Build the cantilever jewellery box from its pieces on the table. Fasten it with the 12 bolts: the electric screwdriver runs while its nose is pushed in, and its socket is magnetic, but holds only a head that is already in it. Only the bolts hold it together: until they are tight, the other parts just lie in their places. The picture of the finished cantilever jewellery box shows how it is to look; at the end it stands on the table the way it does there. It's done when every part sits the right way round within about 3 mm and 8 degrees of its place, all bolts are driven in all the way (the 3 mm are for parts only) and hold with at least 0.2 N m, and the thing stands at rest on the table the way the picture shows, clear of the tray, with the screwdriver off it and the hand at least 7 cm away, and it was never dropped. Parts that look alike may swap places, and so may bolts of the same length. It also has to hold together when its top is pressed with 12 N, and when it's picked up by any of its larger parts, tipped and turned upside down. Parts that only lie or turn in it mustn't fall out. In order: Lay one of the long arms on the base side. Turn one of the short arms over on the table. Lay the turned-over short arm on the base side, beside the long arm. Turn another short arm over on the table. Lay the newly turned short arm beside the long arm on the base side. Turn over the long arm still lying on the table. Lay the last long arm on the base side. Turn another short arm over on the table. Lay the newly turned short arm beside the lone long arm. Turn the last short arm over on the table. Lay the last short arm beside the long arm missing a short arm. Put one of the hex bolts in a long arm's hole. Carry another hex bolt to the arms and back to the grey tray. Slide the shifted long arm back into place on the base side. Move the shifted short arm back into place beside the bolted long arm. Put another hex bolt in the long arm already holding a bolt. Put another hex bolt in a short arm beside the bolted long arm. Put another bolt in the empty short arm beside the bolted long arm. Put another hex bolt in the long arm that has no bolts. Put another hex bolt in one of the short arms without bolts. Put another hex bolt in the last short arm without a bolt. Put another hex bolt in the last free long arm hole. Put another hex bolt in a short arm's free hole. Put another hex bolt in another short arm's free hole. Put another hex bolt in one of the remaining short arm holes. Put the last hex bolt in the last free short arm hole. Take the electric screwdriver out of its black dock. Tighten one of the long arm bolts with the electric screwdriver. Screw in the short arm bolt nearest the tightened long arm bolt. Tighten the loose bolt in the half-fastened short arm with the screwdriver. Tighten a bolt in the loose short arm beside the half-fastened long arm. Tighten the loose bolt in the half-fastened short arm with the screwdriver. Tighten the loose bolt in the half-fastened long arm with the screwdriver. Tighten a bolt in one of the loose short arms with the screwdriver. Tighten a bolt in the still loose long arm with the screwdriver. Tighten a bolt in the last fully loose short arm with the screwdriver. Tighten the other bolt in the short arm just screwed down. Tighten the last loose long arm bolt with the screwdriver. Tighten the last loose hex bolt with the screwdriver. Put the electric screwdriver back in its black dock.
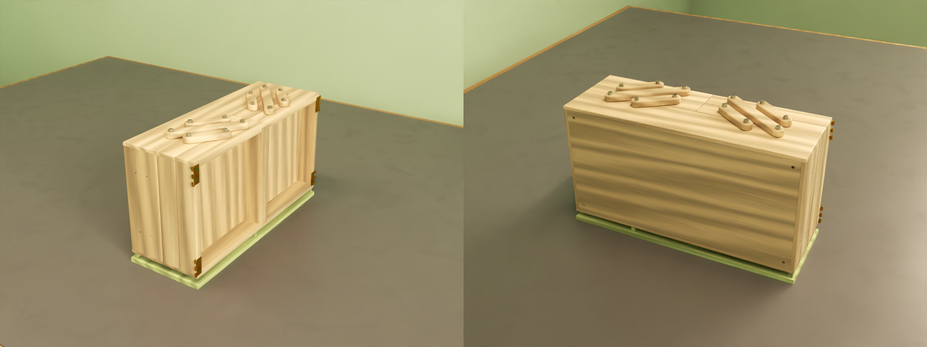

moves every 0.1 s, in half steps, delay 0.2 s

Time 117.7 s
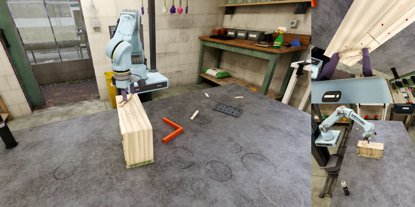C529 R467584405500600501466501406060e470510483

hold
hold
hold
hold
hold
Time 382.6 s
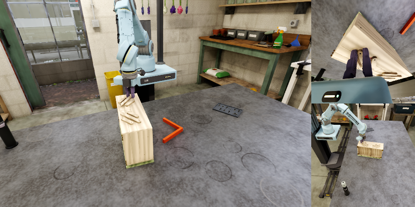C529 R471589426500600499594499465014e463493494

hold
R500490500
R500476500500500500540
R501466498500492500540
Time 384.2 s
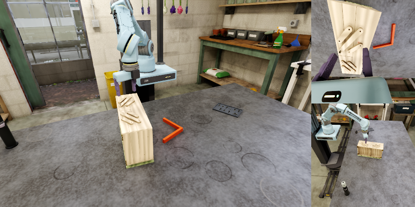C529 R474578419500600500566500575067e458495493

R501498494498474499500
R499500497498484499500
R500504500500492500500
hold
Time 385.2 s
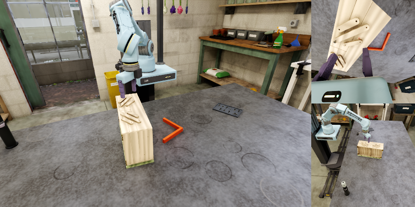C529 R474578418500600500551500586067e457497492

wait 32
R500504500500500500503
R500516500e491510495
R499528497500500500497
R499536497
R500536500500498500500
R502530501
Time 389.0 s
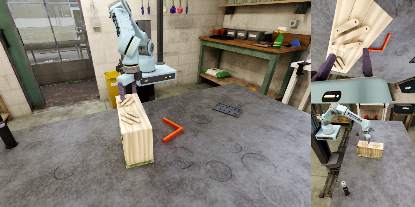C529 R474582418500600500551500586065e456500490

R500524500
R498516499
R498510499
hold
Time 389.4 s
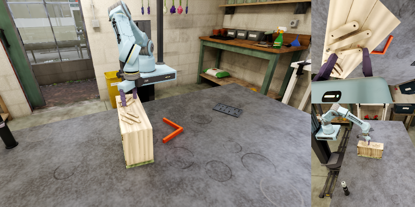C529 R474588418500600500550500587066e455502489

R501502498
R500500500500500500495
hold
R500500500
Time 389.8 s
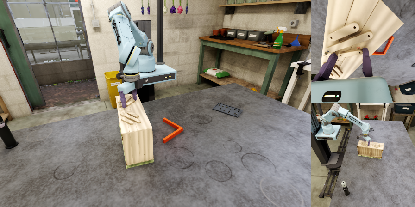C529 R474589418500600500550500587060e455502489

R500500500500500500496
hold
R500500500
hold
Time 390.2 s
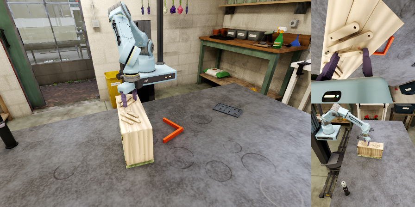C529 R474589418500600500550500587060e455502489

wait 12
R500498500
hold
R498496499
R498496499500498500500
R497498501500494500500
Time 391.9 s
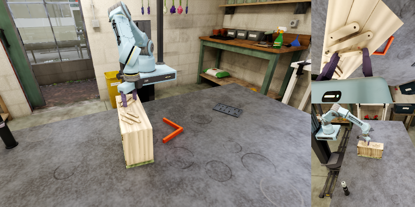C529 R474589418500600500550500587060e455502489

R496500503500490500500
R494500504500488500500
R494500504500488500500
R494500504500488500500
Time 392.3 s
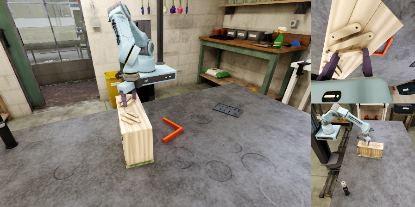C529 R473589418500600500544500590060e454502489

R495500502500488500500
R495500502500490500500
R497502501500492500500
R497502501
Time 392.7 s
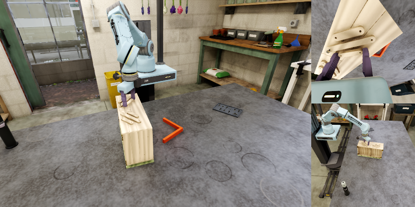C529 R472589419500600500537500593060e453502490

R498502499500498500500
R500502500
hold
R499502502
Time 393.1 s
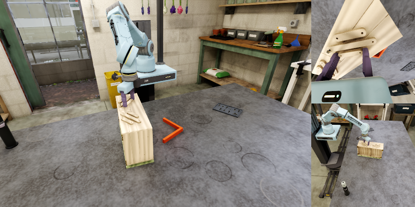C529 R472589419500600500534500594060e453502489

hold
hold
hold
hold
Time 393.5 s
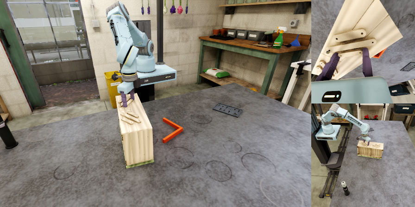C529 R472589419500600500534500594060e453502490

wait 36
R500500500500500500505
hold
hold
hold
hold
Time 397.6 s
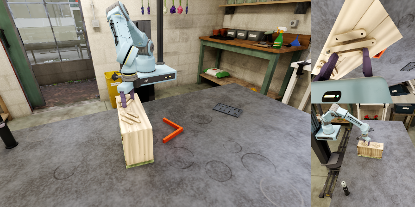C529 R471589419500600500534500594065e453502490

R502490501
R503474504
R503448504
R502424501
R500412500
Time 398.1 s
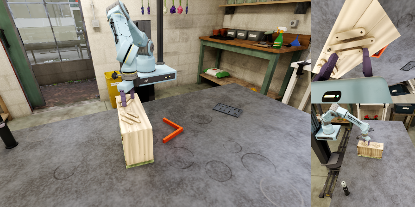C529 R472585419500600500534500594065e454499492

R501412498
R501430498e503480515
R500454500
R497472501
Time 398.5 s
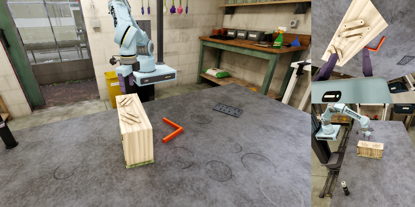C529 R472566419500600500534500594065e456492496

R500484500
R501492498
hold
hold
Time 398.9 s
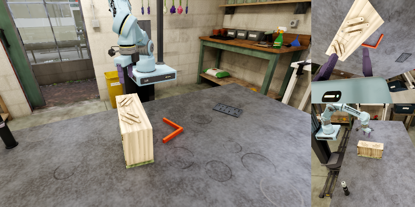C529 R472561419500600500534500594065e456491497

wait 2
R500506500
R500518500e500518500
R500534500e499536502
R500546500e499548502
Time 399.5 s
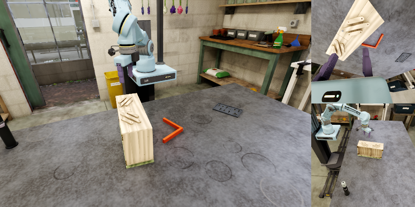C529 R472562419500600500534500594065e456493497

R500550500e500550500
R499550502e500550500
R500538500e501540503
R500522500
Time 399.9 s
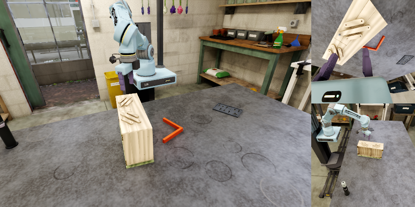C529 R472572419500600500534500594065e456503497

hold
hold
hold
hold
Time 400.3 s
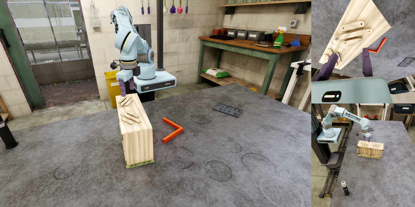C529 R472576419500600500534500594065e456506497

hold
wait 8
R500500500500500500460
R507500504501496503460
R522502509503494504460
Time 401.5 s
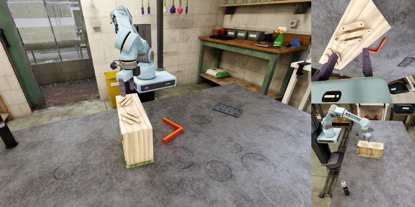C529 R472576419500600500534500594061e456506497

R545508517503490508464
R565512522503484513500
R580512528505480516500
R590514530504478518500
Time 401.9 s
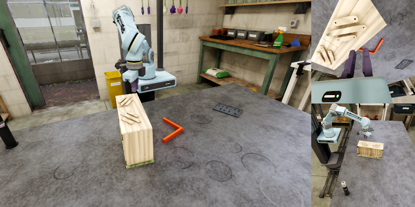C529 R481578422494600502527500596011e461504497

R594514532503478520500
R592510531502478519500e564500497
R593508530502478519500
R591508529502478519500
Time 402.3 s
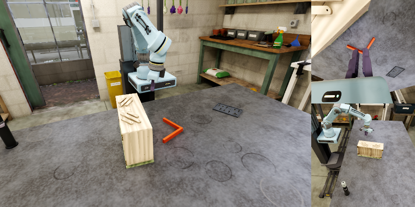C529 R503581430478598502509500600010e475502496

R589508528502478519500
R591510529502478519500
R594506528499478520500
R592502527497478519500e572512503
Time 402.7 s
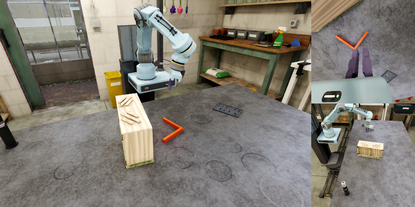C529 R520582436466594499494499600010e491504496

R584502525498480517500
R568504521497482514500
R563502521497484514500
R565502522498484513500
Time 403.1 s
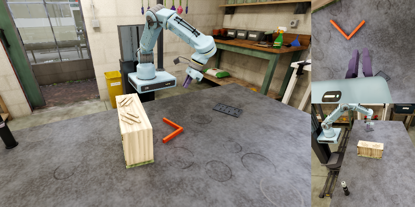C529 R538583441455589491479500598010e506506497

R578510524495482513500
R586518526494480515500
R591526529494480517500e579538512
R587530524494480517500
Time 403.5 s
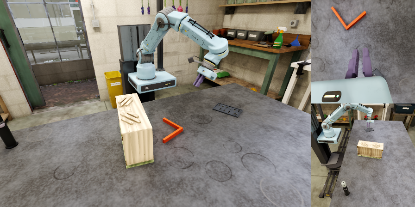C529 R554585446448583482466500594010e520510500

R587538524492478516500
R587546524492478516500
R582548524492480516500
R580548523491480513500
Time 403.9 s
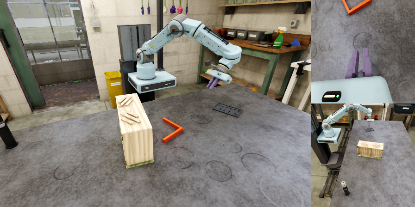C529 R573593452442575469452500588010e538521504

R579550521491482513500
R580554519491482513500
R579556521491480513500e565584531
R578556522490480511500
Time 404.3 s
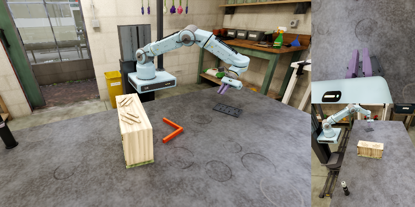C529 R590604456440566456440499580010e555536511

R574554522490482511500
R568550521491484509500
R550540517492488507500
R529530508495492504500
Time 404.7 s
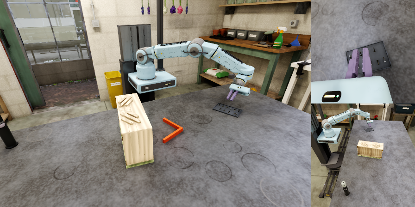C529 R608617462442557443429499571010e567556520

R516520504
R507514499
R501508498
hold
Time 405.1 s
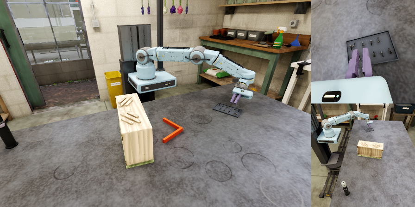C529 R611620462442556440428499569010e570565523

hold
hold
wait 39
R495508497500496500500
R489518490498492499500
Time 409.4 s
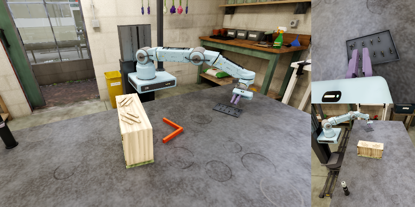C529 R611621462442556440428499569010e570565523

R484526483498490499500
R481530481500490500500
R482526482500492500500
R484522483500494500500
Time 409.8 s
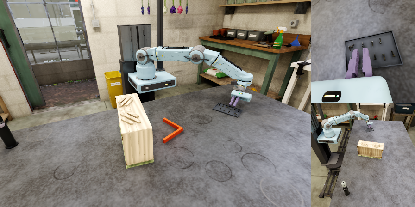C529 R608625460446555437424500565010e568561520

R489516487
R495508493
R496504498
R497504501
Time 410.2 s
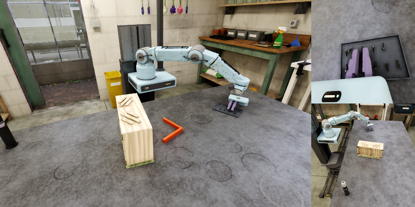C529 R605629457448555435422500562010e566561517

hold
hold
R500500500500500500490
hold
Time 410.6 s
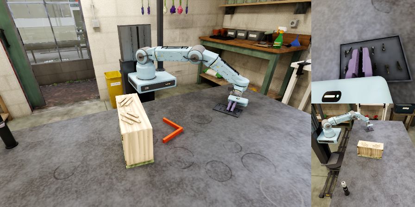C529 R605630457448555435422500562010e566561517

hold
hold
hold
hold
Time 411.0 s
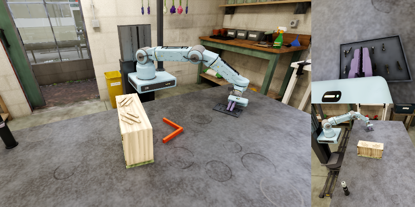C529 R605630457448555435422500562005e566561517

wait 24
R498486499
R493468496501500498500
R472446493507504495500e469432473
R450434488514506491500
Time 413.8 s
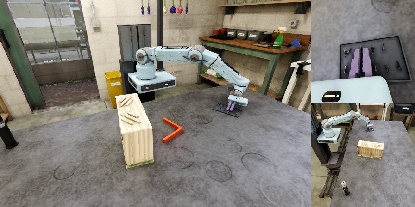C529 R605628456448556435422500562005e565557517

R436428485514506489500
R430428487515508488500
R428430488518508487500
R424432486518508487500
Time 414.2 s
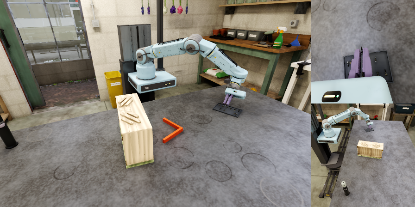C529 R594614454450564442424499565005e552536508

R422434485516510486500
R421434484516510486500e408430478
R419434483518510487500
R417436482519510485500
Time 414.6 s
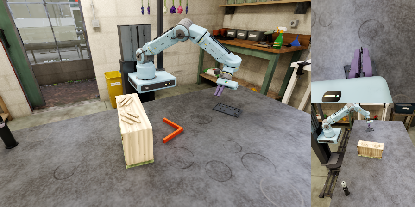C529 R577599451454576454428499569005e534518503

R418444480518510482500
R413450480518510482500
R413458480520510483500
R414464483519510481500e408470491
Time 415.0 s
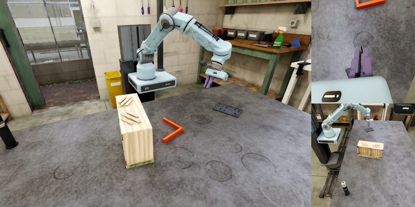C529 R559586447461586468433498574005e514506501

R416476484519512481500
R419484483516512481500
R426492482515510483500
R431498485513508484500
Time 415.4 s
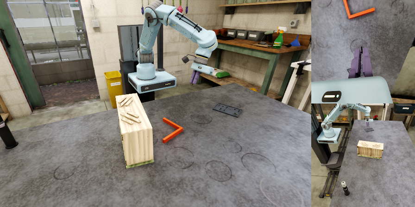C529 R541579443472594483439496579005e495500500

R428504483514508482500
R414504483517510480500
R402502481518512478500e410508492
R401502483516514477500
